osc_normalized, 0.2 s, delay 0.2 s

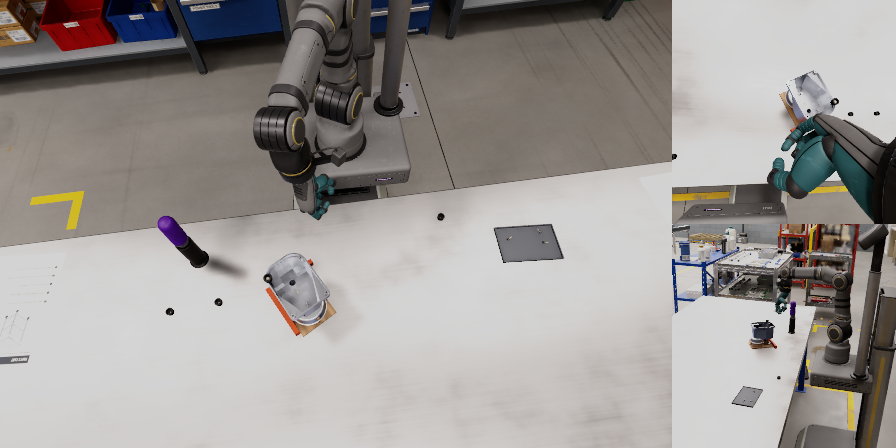R 371 -43 241, -40 54 -74, 64 -41 -65, 5, tips 15 27 91, 15 53 92, 5 36 62. Base. Camera 757 -41 870, -46 0 -89, 9 100 -4

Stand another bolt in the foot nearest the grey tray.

[0.017, 0.243, -0.058, -0.135, -0.068, 0.156, 0.87, 0.000, 0.000, 0.000, 0.000, 0.000, 0.000, 0.000, 0.000, 0.000, 0.000, 0.000, 0.000]
